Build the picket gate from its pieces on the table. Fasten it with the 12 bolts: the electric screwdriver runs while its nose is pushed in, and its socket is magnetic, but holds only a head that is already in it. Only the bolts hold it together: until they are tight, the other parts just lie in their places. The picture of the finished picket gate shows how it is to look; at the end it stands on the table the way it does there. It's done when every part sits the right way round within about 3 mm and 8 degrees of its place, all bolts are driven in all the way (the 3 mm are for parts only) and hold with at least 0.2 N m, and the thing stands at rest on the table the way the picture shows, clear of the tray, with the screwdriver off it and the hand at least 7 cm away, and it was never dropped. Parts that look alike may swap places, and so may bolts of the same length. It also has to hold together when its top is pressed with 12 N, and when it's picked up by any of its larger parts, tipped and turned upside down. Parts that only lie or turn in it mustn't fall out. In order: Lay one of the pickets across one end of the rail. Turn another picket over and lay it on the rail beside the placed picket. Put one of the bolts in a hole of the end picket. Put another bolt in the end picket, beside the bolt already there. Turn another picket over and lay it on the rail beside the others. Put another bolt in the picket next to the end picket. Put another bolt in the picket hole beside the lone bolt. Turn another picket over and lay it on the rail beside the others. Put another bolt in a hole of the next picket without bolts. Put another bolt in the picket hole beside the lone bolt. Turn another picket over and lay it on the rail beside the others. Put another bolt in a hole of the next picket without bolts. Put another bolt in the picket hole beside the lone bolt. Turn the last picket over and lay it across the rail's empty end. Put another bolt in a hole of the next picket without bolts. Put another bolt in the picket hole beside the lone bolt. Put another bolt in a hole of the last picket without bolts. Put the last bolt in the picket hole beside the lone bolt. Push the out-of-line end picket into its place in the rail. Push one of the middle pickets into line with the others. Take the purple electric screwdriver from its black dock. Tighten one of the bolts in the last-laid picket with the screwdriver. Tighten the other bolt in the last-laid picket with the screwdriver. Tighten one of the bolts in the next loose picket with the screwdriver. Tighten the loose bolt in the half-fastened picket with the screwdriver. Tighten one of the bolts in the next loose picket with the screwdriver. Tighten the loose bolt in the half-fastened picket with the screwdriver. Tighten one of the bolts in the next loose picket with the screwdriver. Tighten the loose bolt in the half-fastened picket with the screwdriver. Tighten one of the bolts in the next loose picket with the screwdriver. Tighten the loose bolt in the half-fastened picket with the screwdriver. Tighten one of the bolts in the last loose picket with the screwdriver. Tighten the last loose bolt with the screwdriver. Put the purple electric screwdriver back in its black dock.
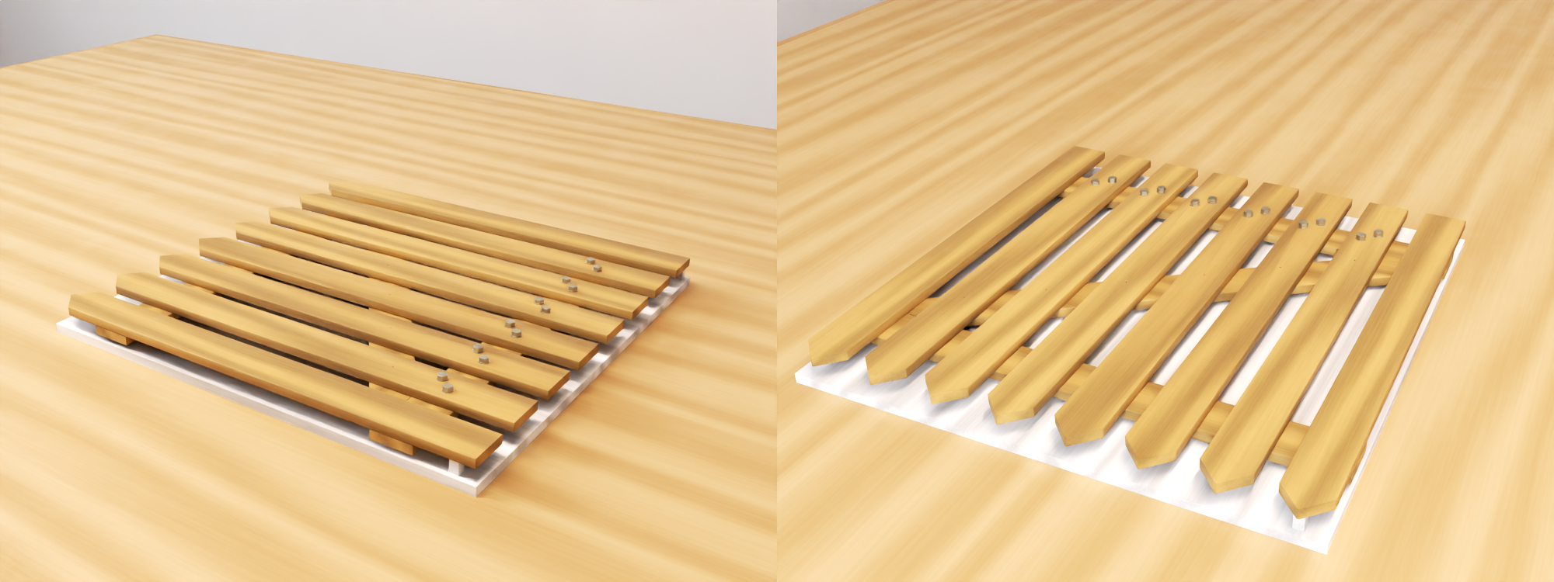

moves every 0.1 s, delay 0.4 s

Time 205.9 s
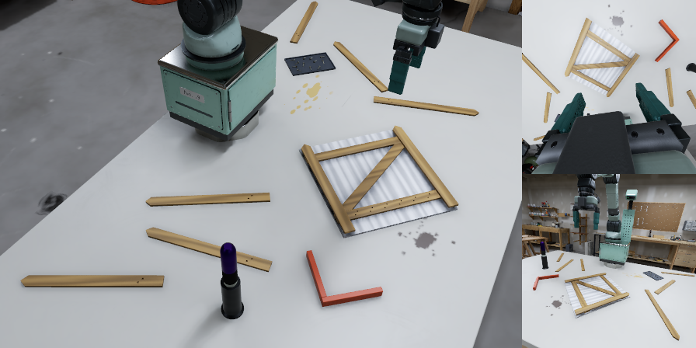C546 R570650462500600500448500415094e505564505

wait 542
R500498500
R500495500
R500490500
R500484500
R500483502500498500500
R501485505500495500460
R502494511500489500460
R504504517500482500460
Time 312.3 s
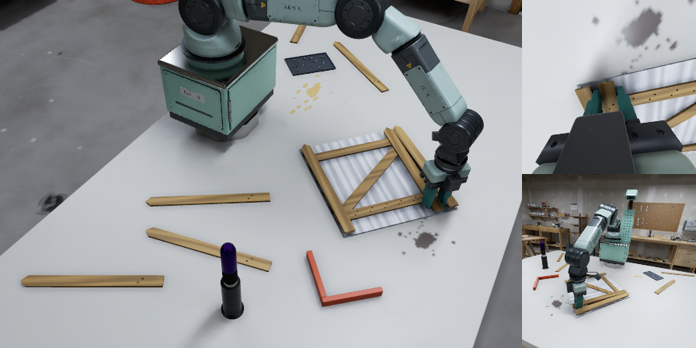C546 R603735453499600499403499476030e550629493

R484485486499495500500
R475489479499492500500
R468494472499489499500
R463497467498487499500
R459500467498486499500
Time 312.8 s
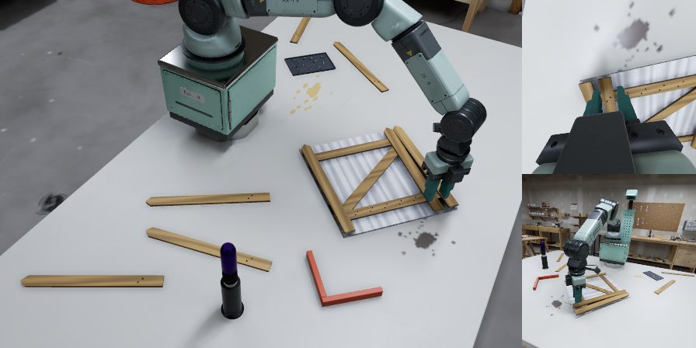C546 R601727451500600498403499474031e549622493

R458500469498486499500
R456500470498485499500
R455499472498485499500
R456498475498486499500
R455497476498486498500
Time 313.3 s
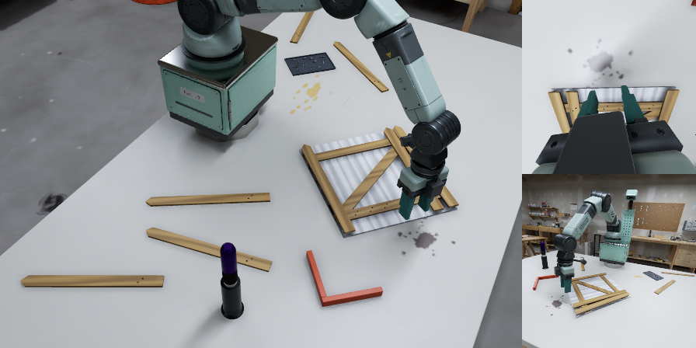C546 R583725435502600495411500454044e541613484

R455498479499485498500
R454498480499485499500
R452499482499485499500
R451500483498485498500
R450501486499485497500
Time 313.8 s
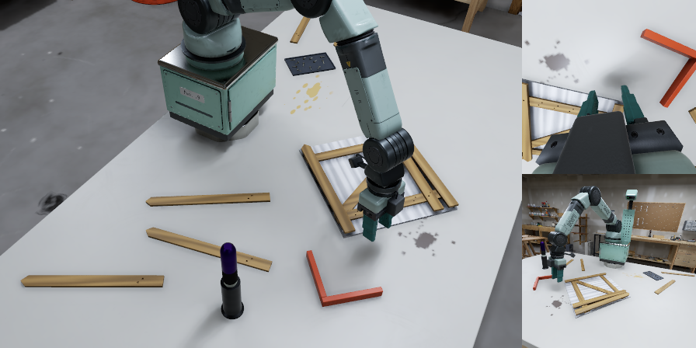C546 R559724421507599492427500432044e525605470

R449501488499485497500
R447501489499486498500
R448501492499487498500
R449500494499489497500
R448500496499492497500
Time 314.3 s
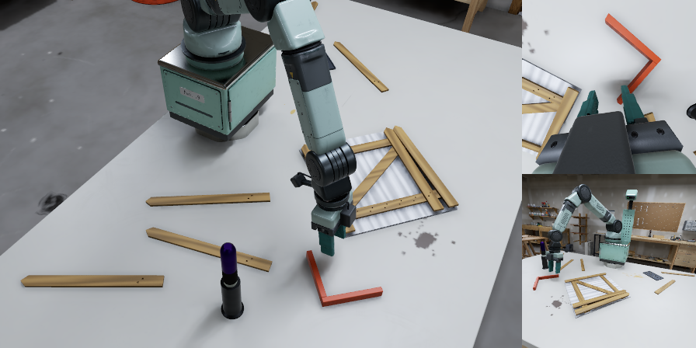C546 R534724413513599493448500414044e504599458

R450501500499496497500
R450501502499499497500
R448501503499500498500
R448500504499500498500
R450499507499500497500
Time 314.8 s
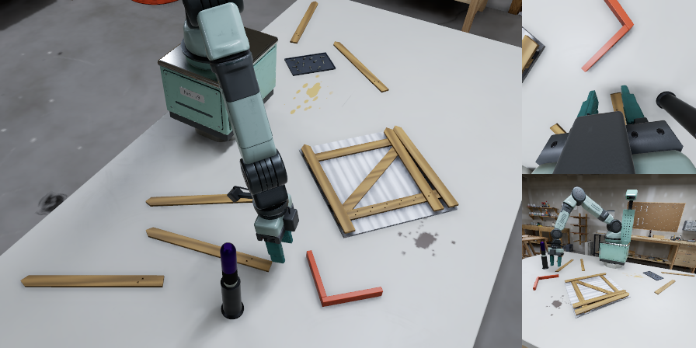C546 R506724409519598493466500406044e476598451

R448498509499500497500
R451499512499500497500
R452500514499500497500
R451501518499500497500
R452502520499500497500
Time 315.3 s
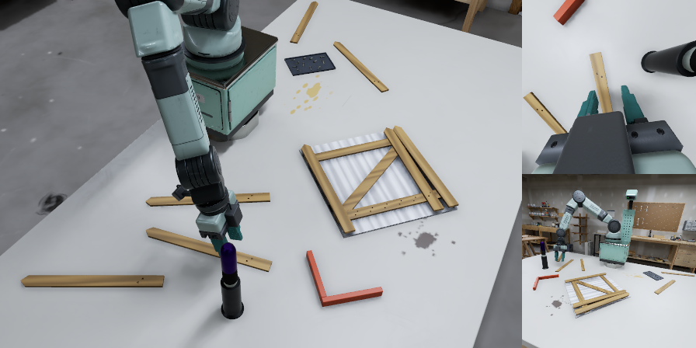C546 R476724412524597491467499406044e445596455

R453503523499501497500
R455504525499500497500
R461507524500500497500
R468511521500500498500
R479512514
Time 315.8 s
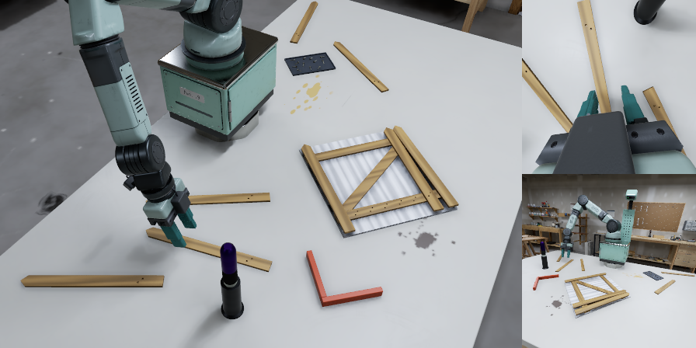C546 R453724420528595489467499406044e425597464

R487514510500500499500
R495511504
R499508501
R500504500
hold
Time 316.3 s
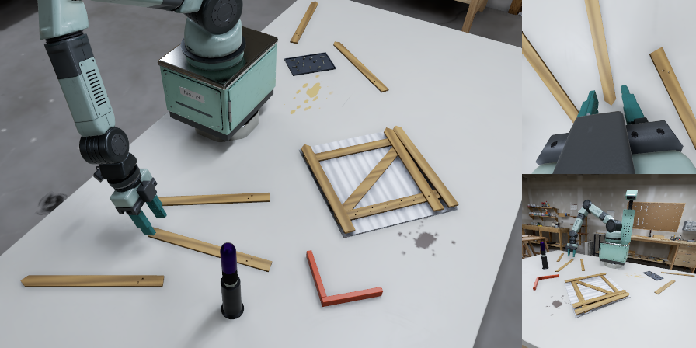C546 R437729431532594488467500406044e407602476

hold
R500500500
hold
hold
hold
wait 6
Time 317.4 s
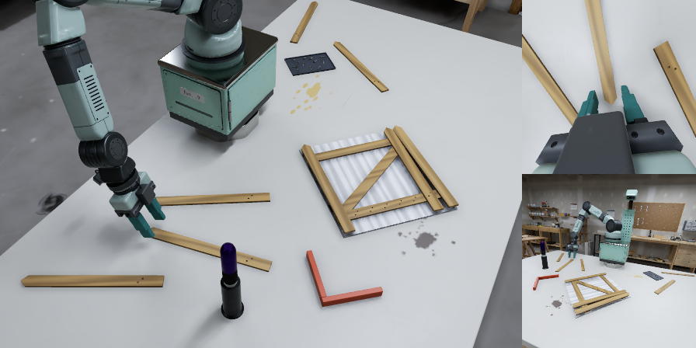C546 R436732432532594488467500406044e405605476

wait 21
R500501500
R500504500
R500507500
R500510500
R501511500
R501509500
R500505500
hold
hold
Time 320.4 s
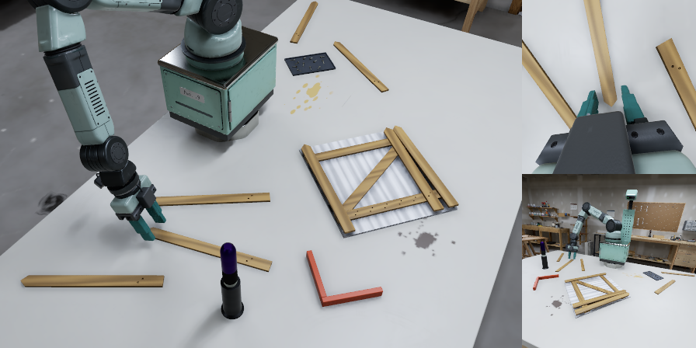C546 R436735432532594488467500406044e404607475

R500500500
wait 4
R500501500
hold
R500502500
hold
R500502500
R500501500500500500497
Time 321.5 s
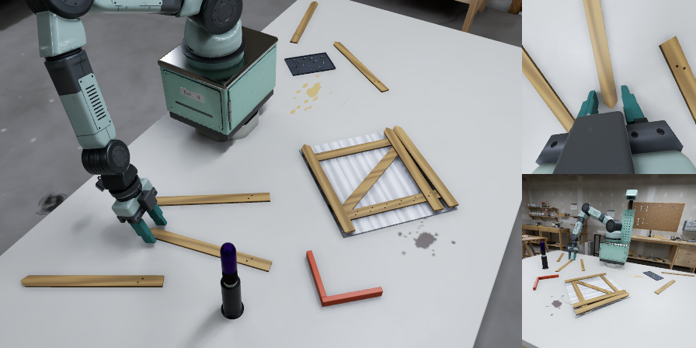C546 R436737432532594488467500406044e404610474

R500501500
hold
R500501500499500500497
hold
R500501499500500500497
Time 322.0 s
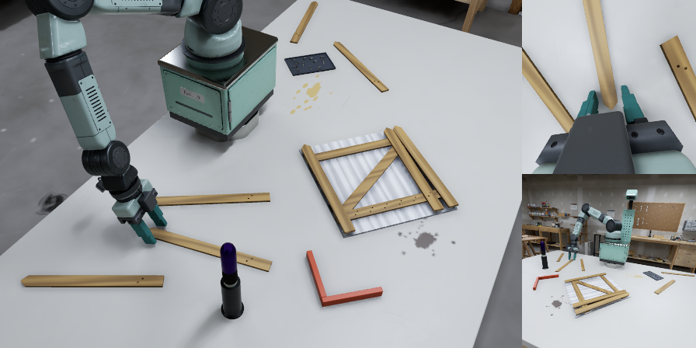C546 R436738432532594489467500406041e404610473

hold
R500501499500500500497
R500501500
R500501500499500500497
hold
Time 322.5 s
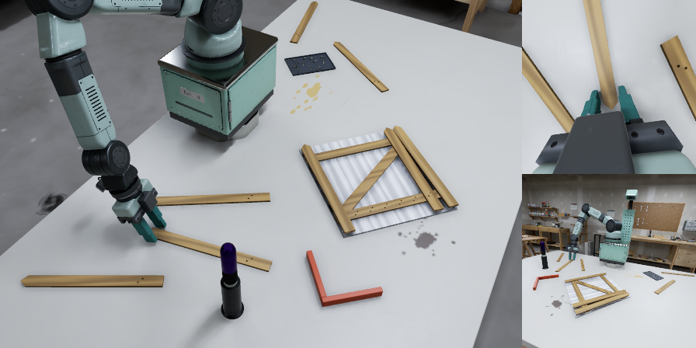C546 R436738432532594489467500406036e404610473

R500501500500500500497
hold
R500501499500500501497
hold
R500501499499500500497
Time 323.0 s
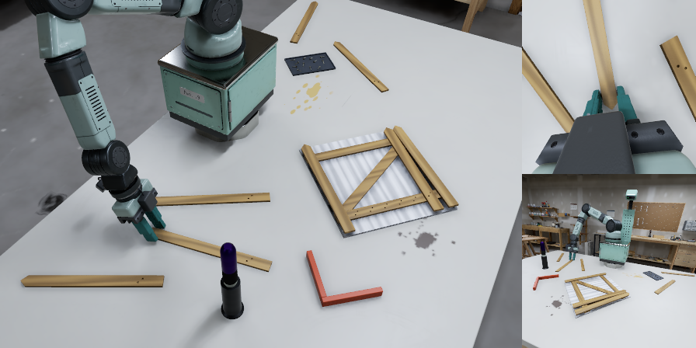C546 R436738432533594488467500406028e404610474

hold
R500501500500500500497
hold
hold
hold
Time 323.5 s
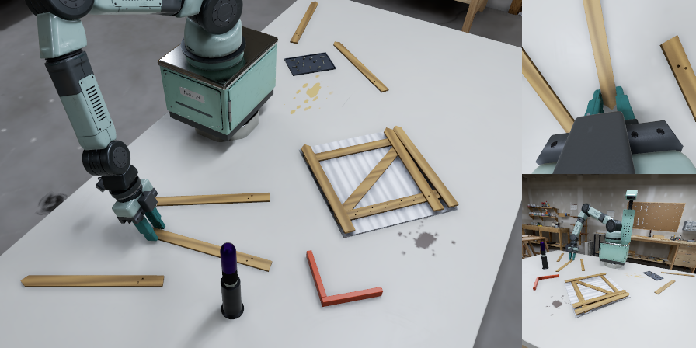C546 R436738432532594488467500406026e404610473

R500501500499500500497e495504504
hold
hold
hold
R500499500
R500496500
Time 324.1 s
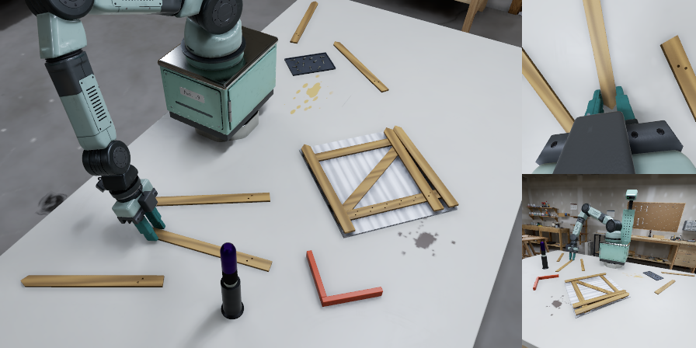C546 R436738432532594488467500406026e404610474

R500490500
R500483500
R500476500
R502470499501499501500
R506467497502497504500
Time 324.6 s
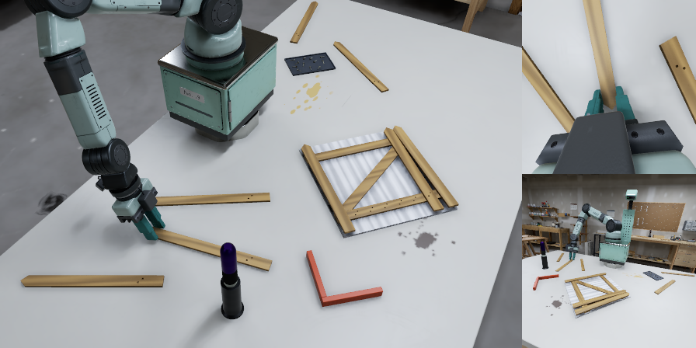C546 R436737432532594488467499406026e403610474

R510463493502494509500
R513461489503491513500
R516460485505489517500
R519459483505488519500
R519459482503488520500
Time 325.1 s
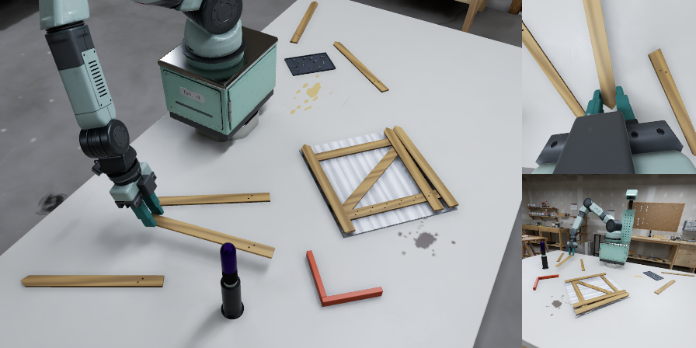C546 R438720430526596491471499404026e412594477

R520457482502487521500
R519458484502488521500
R519456485501488521500
R518456486500487521500
R519456486499487521500
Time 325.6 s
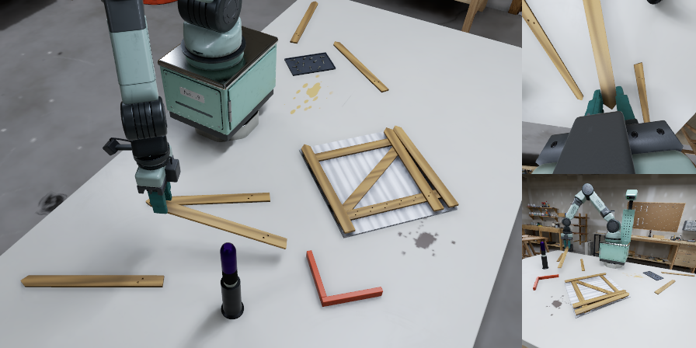C546 R446701423497600499490499401026e439578472

R519458486498487521500
R518460485496487521500
R517464486495488520500
R518469486495488520500
R518477486494487520500
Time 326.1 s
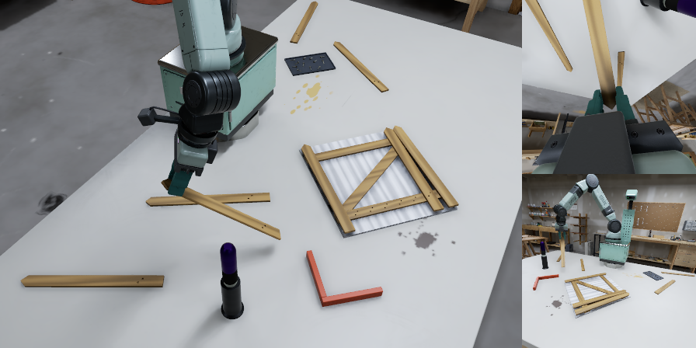C546 R458676415457590493516500401026e467568478

R518485487493487520500e521505496
R515492488492488520500
R513499488491489519500
R513505489490489519500
R512510490489490519500
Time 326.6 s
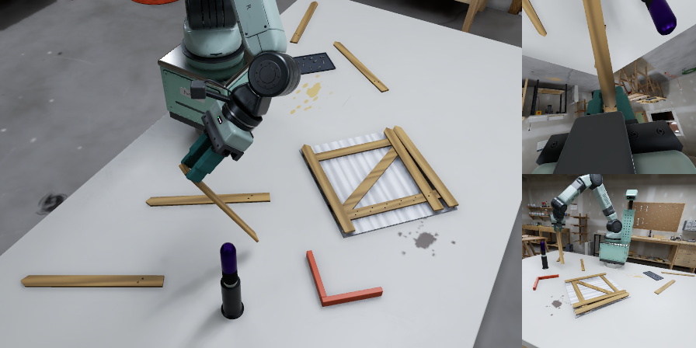C546 R467661407432567471539500408026e480568480

R509514493489492519500
R508516496489495519500
R508517499489497517500
R512517505491498513500
R519516512494499509500
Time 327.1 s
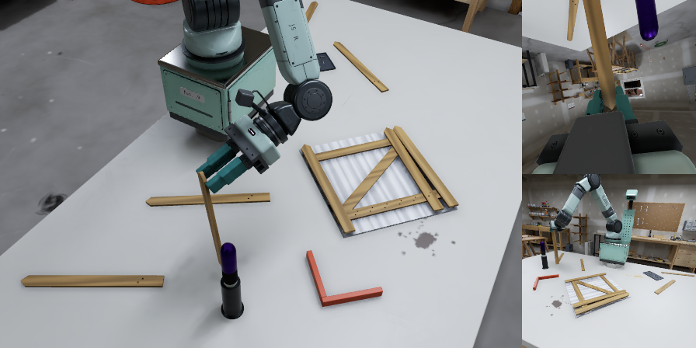C546 R473664402421534449555500416026e494578472

R527515518498500504500e520517498
R532515521502500497500
R534517523506501492500
R535518524509501488500
R535519525511500485500
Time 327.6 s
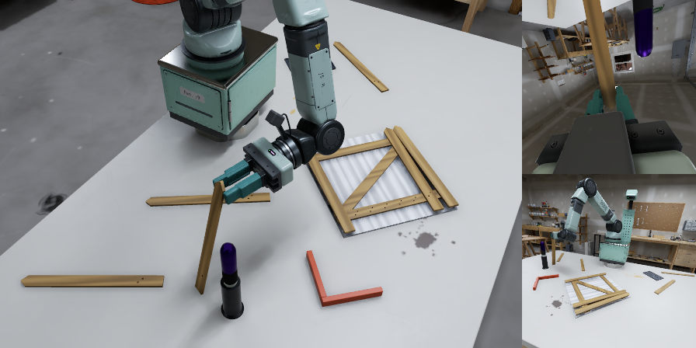C546 R482672406418509443557500418026e509592466

R535520525511500484500
R534522524512500484500e496493503
R533524523512501484500
R531526522512501483500
R529527521512500483500
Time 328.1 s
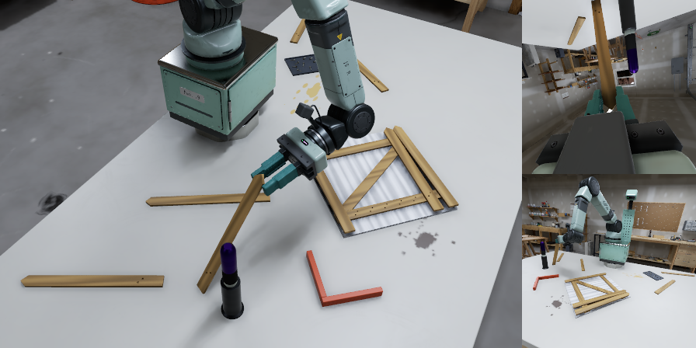C546 R500681419423533446557501418027e512590471

R527529519512500483500
R526531517512500483500
R524532516511500483500
R521532514511500483500e488507486
R519533513512500482500
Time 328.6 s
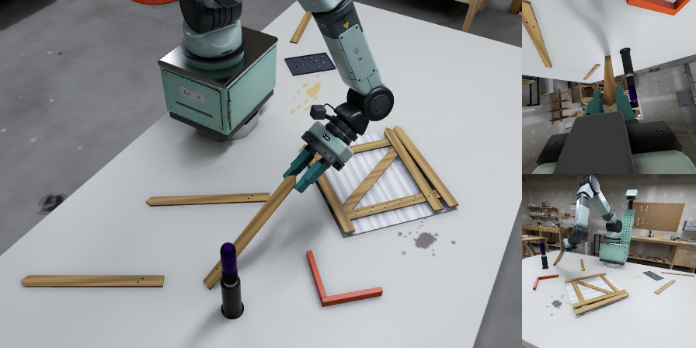C546 R515693429435562456557501418027e511589470

R517533510512501483500
R515533509512500483500
R512531507512500483500
R510529506511500483500
R508529505511500482500
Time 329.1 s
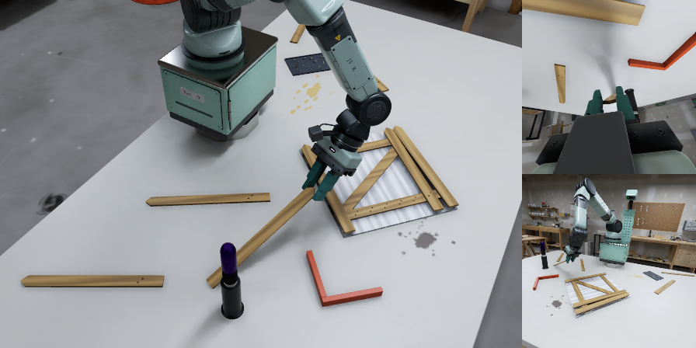C546 R527712437461588474557501418027e505594463

R506528504511500484500e471521478
R503526503510501486500
R502524502507501489500
R501521502504500493500
R500515501502500497500
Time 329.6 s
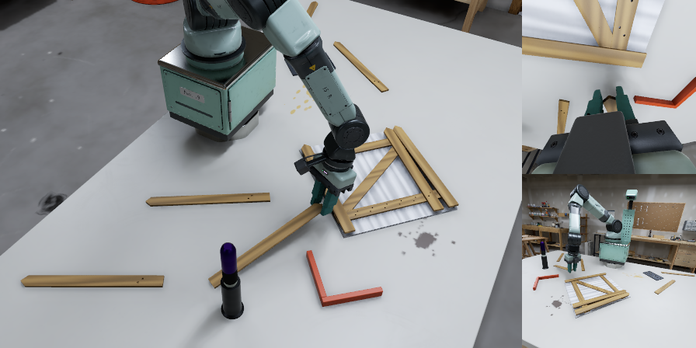C546 R532726440487599491557500418027e497600455

R500510500501500499500
hold
R499502500
hold
hold
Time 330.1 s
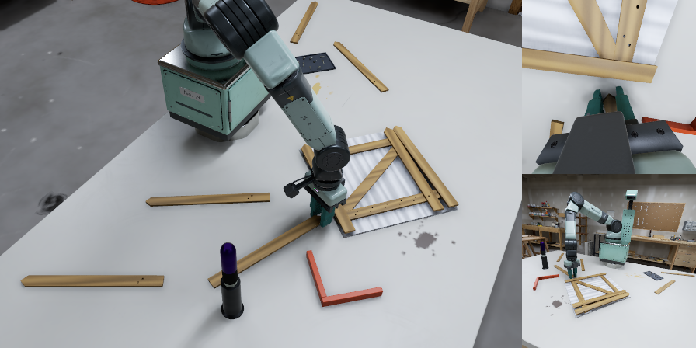C546 R533737441500600501557500418026e489610447

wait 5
R500501500
R500502500
hold
R501501500
R501501500
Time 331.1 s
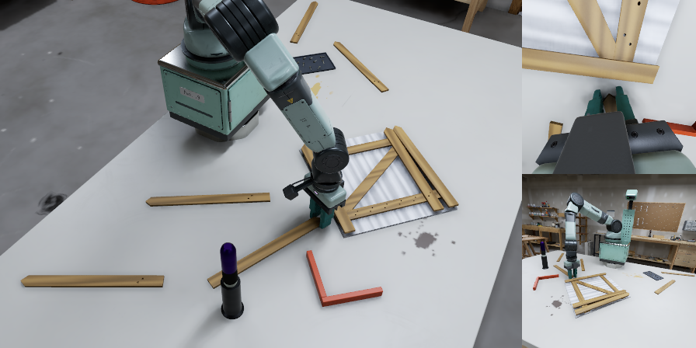C546 R533738441500600501557501418026e489611447

R500501500
R500501500
R500502500
hold
hold
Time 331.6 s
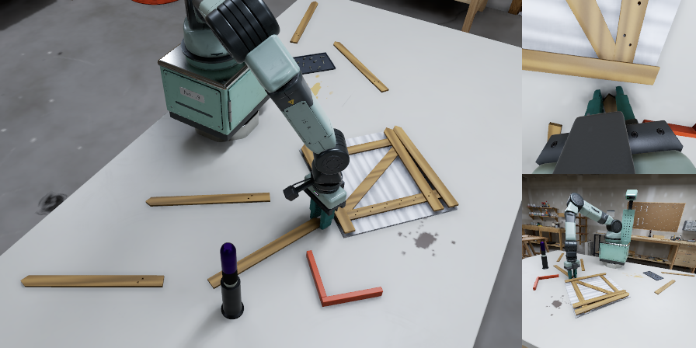C546 R533739441500600501557501418026e489611447

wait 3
Re518490509
hold
R500500500500500500514
hold
hold
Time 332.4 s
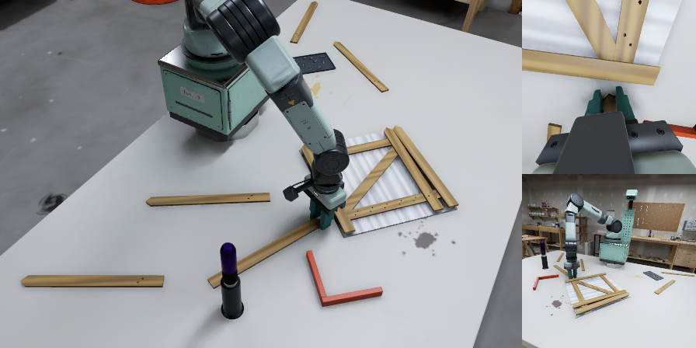C546 R533739441500600501557500418026e492610448

hold
hold
hold
hold
hold
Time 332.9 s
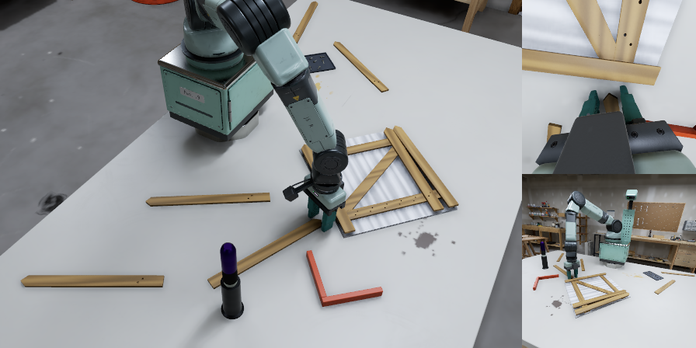C546 R533739441500600501557500418040e494609449

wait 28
R500498500
R500495500
R500489500
R499485500
R496481498
R493479495500500500504
R487480491
R481484487
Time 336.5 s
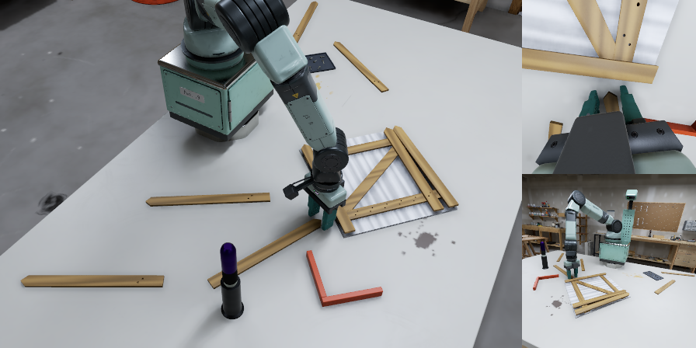C546 R533737441500600501557500418040e493607450

R474487482
R469491478
R467495478
R465497478
R464499477500501500500
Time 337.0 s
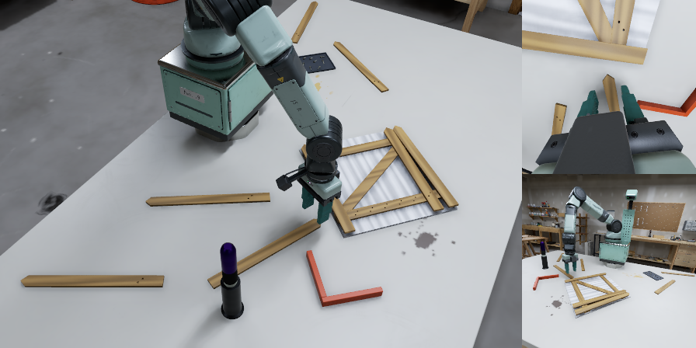C546 R528727438500600500557500418044e485600451

R465500477
R465501477e469507497
R466501477
R467503478
R468505479
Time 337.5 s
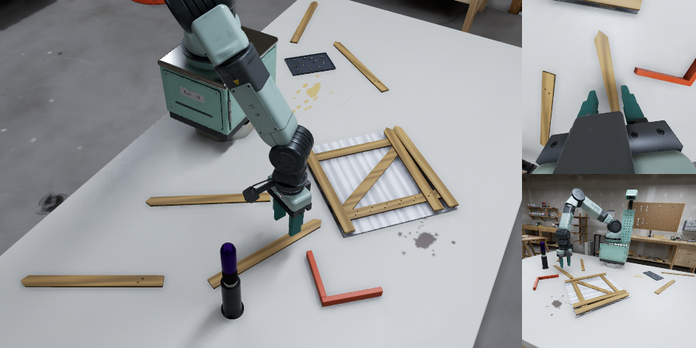C546 R510724426500600500556500417044e469599450

R472510482
R477513486
R485514490
R492513494
R498510498
